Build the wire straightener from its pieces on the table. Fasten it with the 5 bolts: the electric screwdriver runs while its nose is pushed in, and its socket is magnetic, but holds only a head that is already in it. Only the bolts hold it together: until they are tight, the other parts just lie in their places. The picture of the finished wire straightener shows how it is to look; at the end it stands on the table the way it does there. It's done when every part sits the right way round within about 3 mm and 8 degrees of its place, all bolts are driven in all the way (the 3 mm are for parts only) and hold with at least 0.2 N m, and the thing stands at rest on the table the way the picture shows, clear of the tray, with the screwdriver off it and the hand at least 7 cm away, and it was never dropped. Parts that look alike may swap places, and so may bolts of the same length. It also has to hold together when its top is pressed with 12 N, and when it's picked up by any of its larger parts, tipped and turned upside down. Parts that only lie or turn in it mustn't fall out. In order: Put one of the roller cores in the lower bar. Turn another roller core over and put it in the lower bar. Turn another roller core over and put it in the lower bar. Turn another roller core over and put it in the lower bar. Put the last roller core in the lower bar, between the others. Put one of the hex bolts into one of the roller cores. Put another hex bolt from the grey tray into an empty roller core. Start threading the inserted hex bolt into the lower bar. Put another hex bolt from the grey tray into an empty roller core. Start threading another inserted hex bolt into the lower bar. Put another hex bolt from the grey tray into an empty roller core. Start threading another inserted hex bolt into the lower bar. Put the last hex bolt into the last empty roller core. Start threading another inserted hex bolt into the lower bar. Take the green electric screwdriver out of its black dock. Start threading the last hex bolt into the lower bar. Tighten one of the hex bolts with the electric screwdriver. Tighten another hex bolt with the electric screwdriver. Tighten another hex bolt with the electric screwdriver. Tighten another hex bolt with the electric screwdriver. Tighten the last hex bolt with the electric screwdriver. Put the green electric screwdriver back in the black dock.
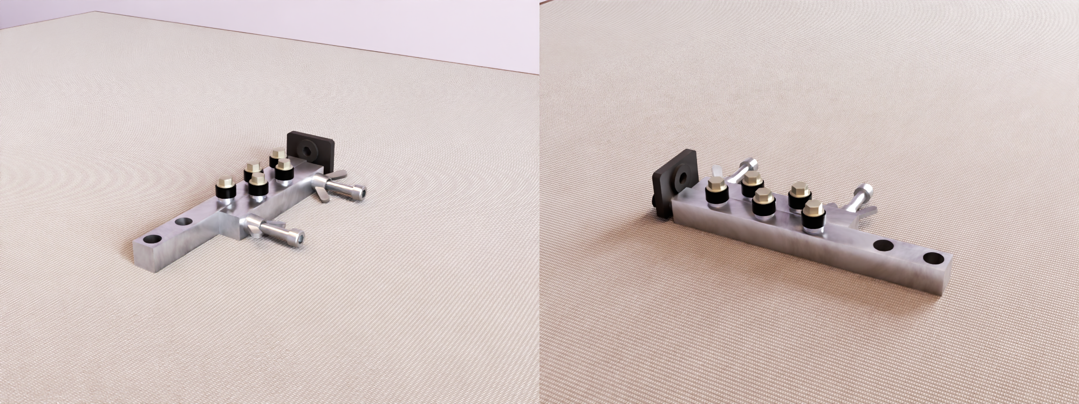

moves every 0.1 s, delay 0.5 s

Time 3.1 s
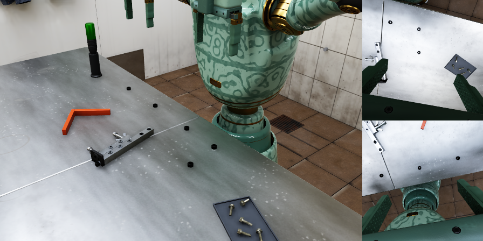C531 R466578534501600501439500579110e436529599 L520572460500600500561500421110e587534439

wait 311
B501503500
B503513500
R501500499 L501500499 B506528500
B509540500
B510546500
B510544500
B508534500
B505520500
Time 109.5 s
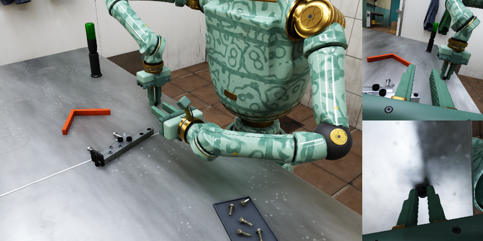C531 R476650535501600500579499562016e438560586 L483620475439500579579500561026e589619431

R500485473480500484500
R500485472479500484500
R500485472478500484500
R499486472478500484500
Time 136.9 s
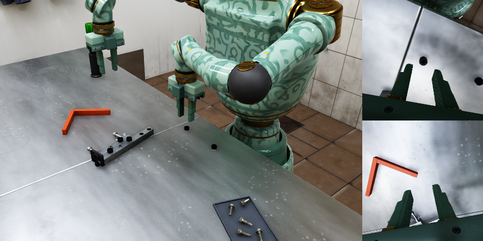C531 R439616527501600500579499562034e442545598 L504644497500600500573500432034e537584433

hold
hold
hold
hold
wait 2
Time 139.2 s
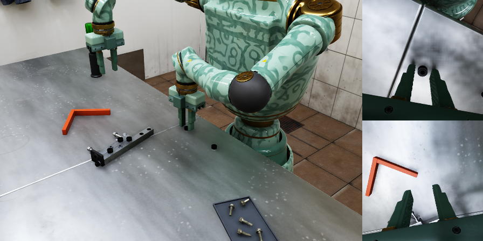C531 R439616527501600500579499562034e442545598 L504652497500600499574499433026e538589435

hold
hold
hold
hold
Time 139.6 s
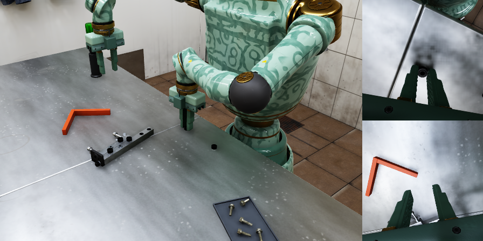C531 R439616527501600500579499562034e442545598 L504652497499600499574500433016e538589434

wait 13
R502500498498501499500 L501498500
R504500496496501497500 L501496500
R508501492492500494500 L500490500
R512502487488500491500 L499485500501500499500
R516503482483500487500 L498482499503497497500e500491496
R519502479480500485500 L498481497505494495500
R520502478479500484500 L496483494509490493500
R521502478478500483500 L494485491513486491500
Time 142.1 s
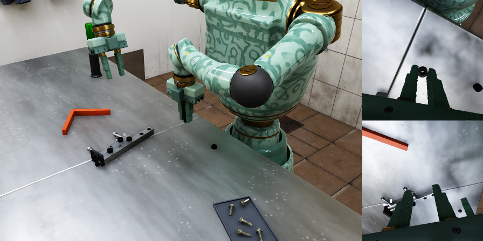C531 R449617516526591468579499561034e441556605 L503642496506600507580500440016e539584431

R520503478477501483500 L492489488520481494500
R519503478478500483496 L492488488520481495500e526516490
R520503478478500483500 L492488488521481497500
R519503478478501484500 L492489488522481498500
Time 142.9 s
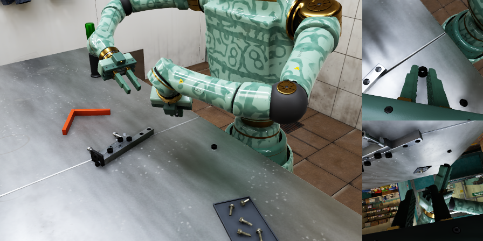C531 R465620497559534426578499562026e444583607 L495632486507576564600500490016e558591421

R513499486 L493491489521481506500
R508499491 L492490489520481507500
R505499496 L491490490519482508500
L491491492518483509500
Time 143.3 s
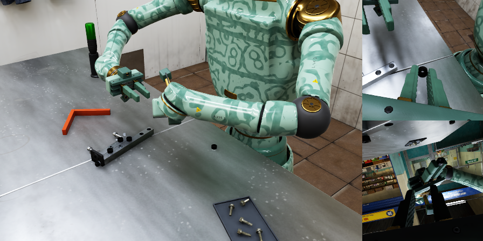C531 R473621487562504421579500562026e448600600 L491627481485552584598500518016e571598420

L490493496515485509500e518530522
R500500500 L489494502512488508500
L488495508508492505500
L488497512504495503500
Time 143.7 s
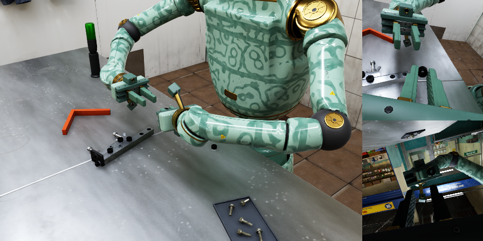C531 R477621483562500421579500562026e449603597 L488623476457523587590500544016e583607422

L491499511
L495499509
L498499505
hold
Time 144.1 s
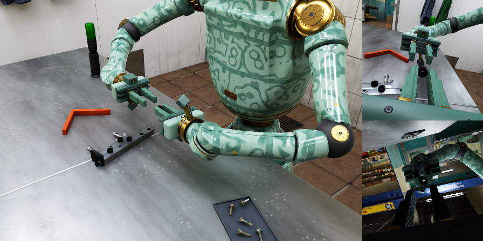C531 R477621483561500421579500561026e449603596 L483621475441502580580499560016e588618430

hold
hold
hold
hold
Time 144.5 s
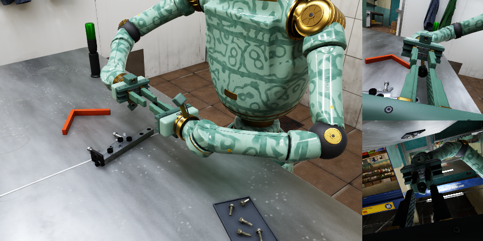C531 R477621483562500421579500562026e449603596 L480620479439501579579500561016e586619432

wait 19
R501499500499500500500
R501500498
R503501496
R505501495
R506502494
R506502493
R505501494
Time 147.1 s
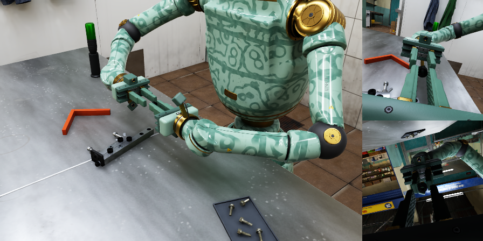C531 R477621482561499421579500562026e450603596 L480620479439501579579500561016e586619432

R503500497
R501499499499500500500
hold
R501500500
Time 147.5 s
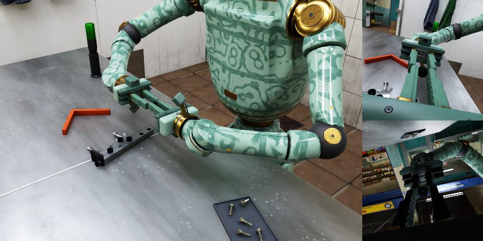C531 R479622479562499421579500562026e450605594 L480620479439501579579500561016e586619432

R501500500500500500485
hold
hold
hold
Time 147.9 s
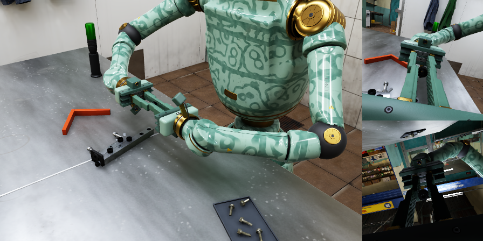C531 R480622479562498421579500562026e450605593 L480620479439501579579500561016e586619432

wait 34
L500499501500500500514
L500499501500500500510
L500499500501500501500
L501500499
L503500497
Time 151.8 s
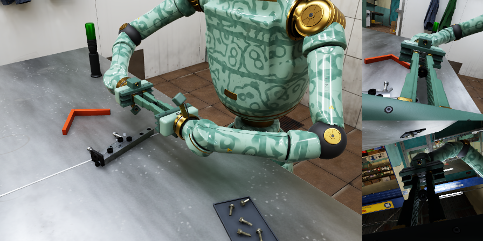C531 R480622479562498421579500562016e450606593 L480620479439501579579500561016e586619432

L506500493
L509500488
R499499502 L513500484497502498500
R498499503501500500500 L515500481494504496500
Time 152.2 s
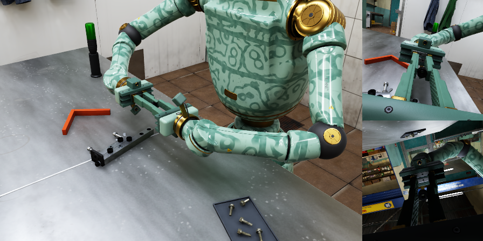C531 R480622479562498421579500562016e450606593 L480620479439500579579500561026e586620432

R495501504503500502500 L517498481490506493500
R492502504505499504500 L518498482486508490500
R489503502509498507500 L519497484482510488500
R486505499513497510500 L519497484479511488500
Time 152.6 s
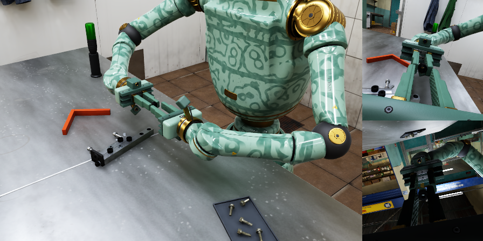C531 R480622479562498421579500562016e450605593 L484621474440502580580500560026e589618430

R485506496516497513500 L519497485477511488500
R484507493518496515500e482456478 L520497485476511489500
R484506491519496517500 L520496484476512490500
R484506491519496517500 L520496484476512491504
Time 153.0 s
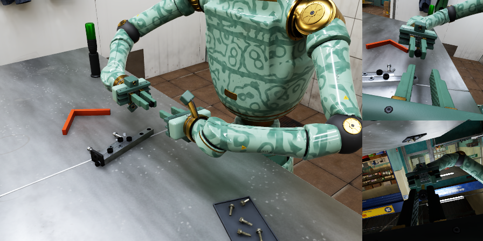C531 R476623480562508422578500563016e447600593 L491620466451525583586499551026e591605421

R484506492518496517500 L519496485476511492500
R484506492518496518500 L519496486475512492500
R483506492518496518500 L519496486475512493500
R483506492518496518500 L519496486475512495504
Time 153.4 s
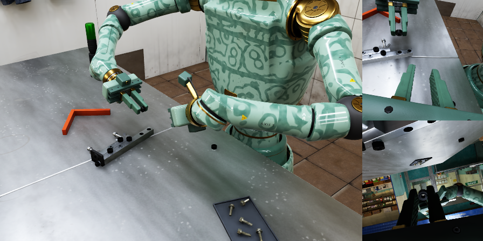C531 R470626477562540432574500567016e440583584 L500619460471560575593500536026e588591414

R484507491518496518500 L519496486475511496500
R485507491517497519500 L520496485474511497500
R485507491517496519500e519474455 L518496486476511498500
R485507491516496519500 L516496488479510499500
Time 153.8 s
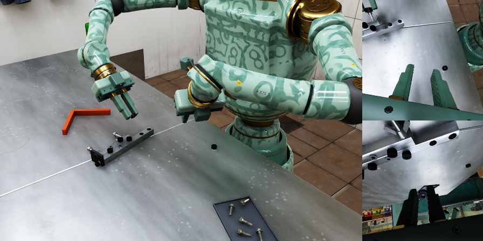C531 R462629474551570450570500571016e439567570 L508617453490585551598500521030e584580411

R486508491515496518500 L512498491484508499500
R487508492514496517500 L508498495489505500500
R490509494512497515500 L505499498494503500500
R493510495509498511500e517508477
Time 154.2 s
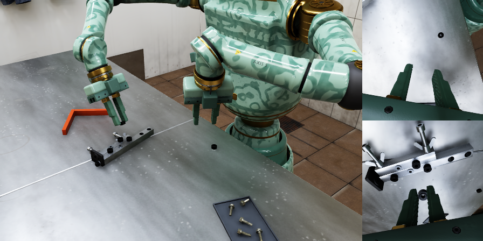C531 R455633470531591473566499575016e445555552 L516616446499598518600500505034e583572410

R497510497505498507500
R499508499502499503500
R501505500
R501502500
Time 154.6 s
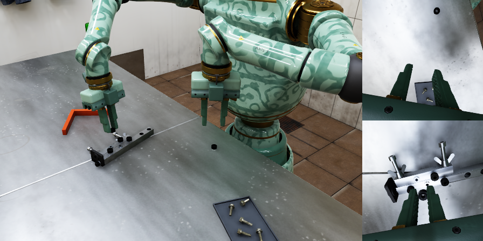C531 R449636467508600494563500578016e455552535 L520615443500600500600500496034e583569410

hold
hold
hold
hold
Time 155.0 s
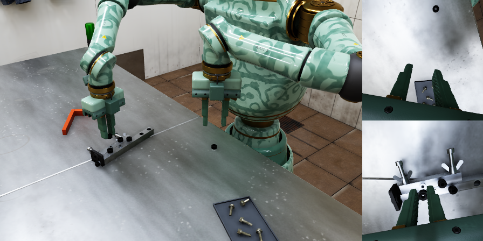C531 R447639466501600499562500579016e458555532 L520615443500600500600500496034e583569410

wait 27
R500500500501500501500
R500502500
R501506500
R501508500e499509500
R500510500
R500510500
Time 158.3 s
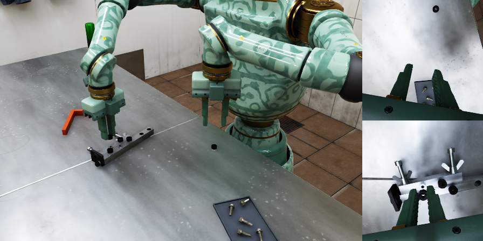C531 R447640466501600500562499579016e458555531 L520615443500600500600500496034e583569410

R501509500e499511500
R500506500
R500504500
hold
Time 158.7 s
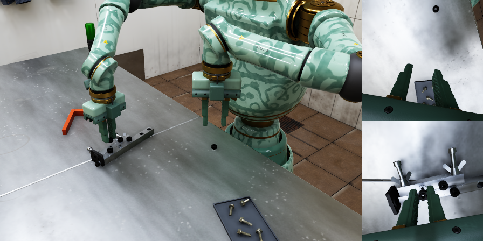C531 R448643465501600500562499579016e458558531 L520615443500600500600500496034e583568410

hold
hold
R500500501
hold
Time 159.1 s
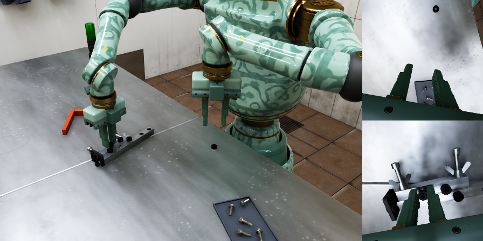C531 R448646465501600500562499579016e458562531 L520615443500600500600500496034e583568410

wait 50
R501499500500500500515
R501499500500500500506
hold
R500498501 L501502502499501500500
R500496501 L502505506499504500500e498507500
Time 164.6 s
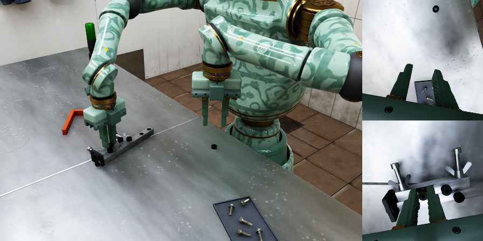C531 R448647465501600500562499579016e458562531 L520615443500600500600500496034e583568410

R500491501 L503510513500510500500
R500485501500499500500 L504515520500515500500
R499482508500497500500 L505520527500521500500
R498482517500494500500 L506525534500525500500
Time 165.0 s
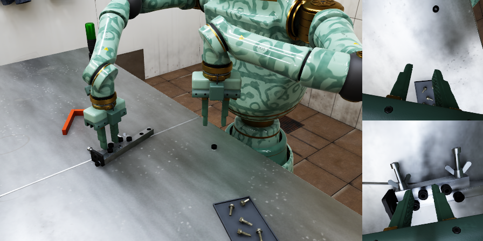C531 R448646465501600500561499579031e458562531 L520616444500600499600500495034e583569410

R497484529500491500500 L506529537500528500500
R496486541501487500500 L506530538500528500500e483532510
R494488548501485500500 L506529534501525500500
R493489552500483499504 L505527528500521500500
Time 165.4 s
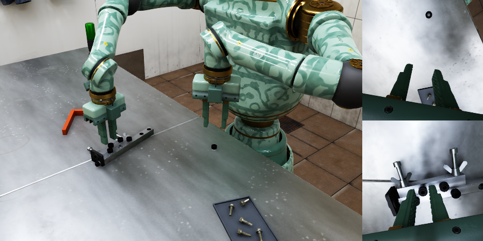C531 R447640468500600500559500581022e457557533 L522624453500600499595500469034e580574410

R494490553501482499500 L504525520500516500500
R495491553501483500504 L502521512500510500500
R495492554501483500500e488495553 L502515505
R493493555501483499504e489504558 L501510502500501501500
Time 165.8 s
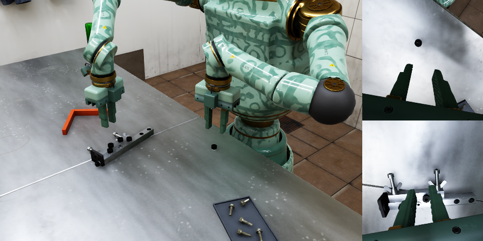C531 R445635482500600500545500589022e449548547 L524635467500600499579499438034e573587415

R493494551501484499500e493508555 L500505500
R495495544501486500500e497507547 L500501500500500500500e502504501
R497496532501489500500 L501500500
R498499522501492500500e500506523
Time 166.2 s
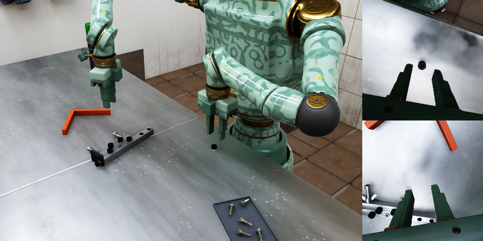C531 R443630508500600500517500598034e442542569 L525645473500600499567499426034e571595418

R498498512501496500500
hold
hold
hold
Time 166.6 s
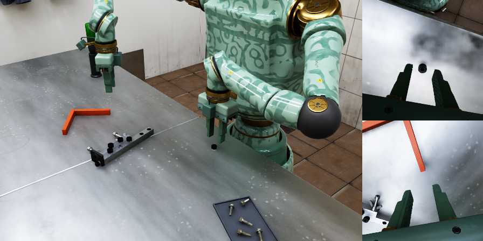C531 R441629523501600500500500600034e441545590 L525646473500600499567499426034e572597419

hold
hold
hold
hold
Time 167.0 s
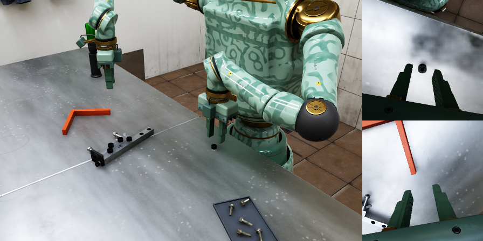C531 R440628526501600500496500600034e441546593 L525646473500600499567499426034e572597418

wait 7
L500502500
L500505500500501500492
L500509500
L499510499
L500510500
L500509500
L501506499
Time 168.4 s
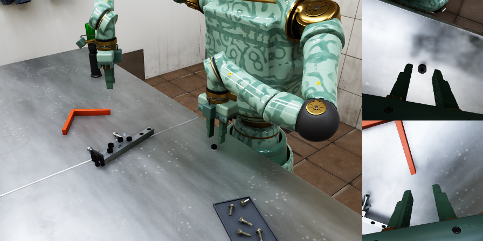C531 R440628526501600501496499600034e441546593 L525647473500600499567499426034e572598418

L501503499
hold
hold
L500500500500500500485
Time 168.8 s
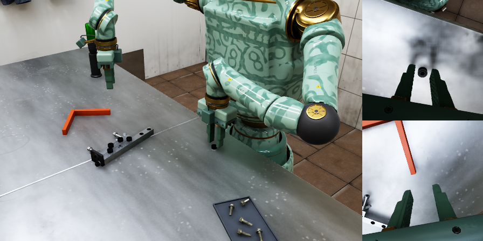C531 R440628526501600501496499600034e441546593 L525651473500600499566499425026e573601420

hold
hold
hold
hold
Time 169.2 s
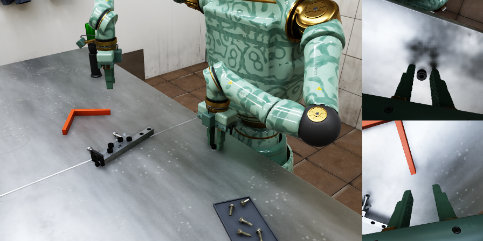C531 R440628526501600501496499600034e441546593 L525652472500600499567499425026e574601420

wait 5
L500499501
L500497501
L500494501
L499489501
L498484500500502500500
L490481499500507500500
